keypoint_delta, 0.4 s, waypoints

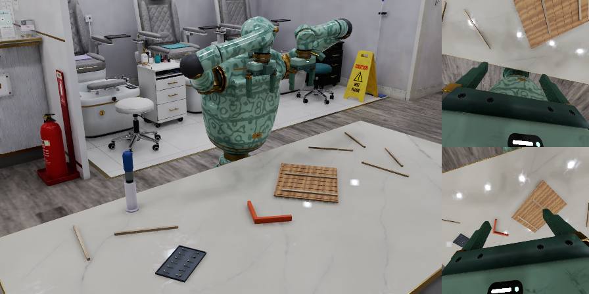R 154 445 1667, 0 100 0, 79 0 61, 110. L 347 466 1857, 0 100 0, -79 0 -61, 110. Base. Camera 816, 0 38 93, 100 0 0

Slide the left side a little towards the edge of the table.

R501511499 L501510499
